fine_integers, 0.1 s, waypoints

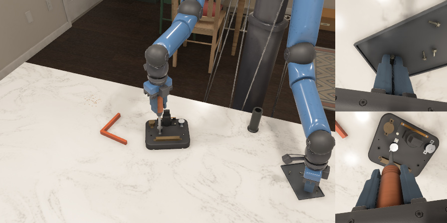R 561 14 941, 0 1 -100, -100 6 0, 32. L 324 553 777, -6 14 -99, -93 -37 0, 7. Base. Camera 1082 658 1674, -49 -55 -68, -75 66 0
56061,1435,94112,-21551,22816,86,3175,32375,55324,77705,-25201,17174,1991,714,0,0,0

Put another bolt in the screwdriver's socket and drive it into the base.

55911,1568,94112,-21504,22766,70,3,32225,55456,77905,-25209,17159,1889,956,60,10,-11
